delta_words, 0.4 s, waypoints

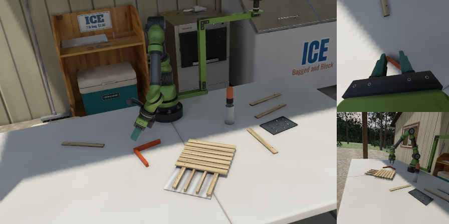R -204 785 1221, -48 87 13, 25 0 97, 35. Camera 1622, -4 49 87, 100 8 0

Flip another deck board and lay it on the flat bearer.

R left 158 down 21 away 41 tipaway 3 ccw 4 tipleft 15
